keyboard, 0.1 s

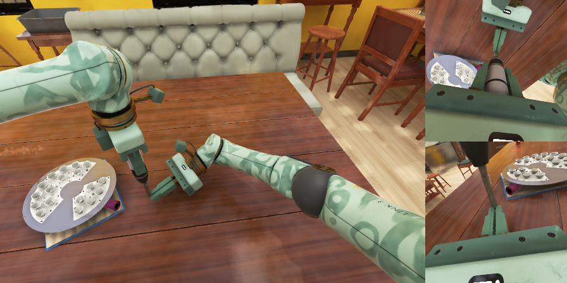R -156 502 287, -80 30 -53, -55 0 83, 2. L -165 355 282, 1 100 0, 55 -1 -83, 32. Base. Head -8 46. Camera 1304, 0 72 70, 100 0 0

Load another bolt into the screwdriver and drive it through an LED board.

R> z12 L> x10
